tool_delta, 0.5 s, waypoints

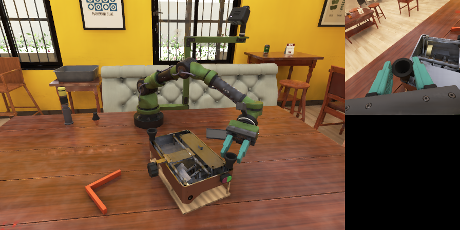R 187 379 532, -51 42 -75, -82 0 57, 41. Camera 535, 0 42 91, 100 -1 0

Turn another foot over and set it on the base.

R495499502500500500492
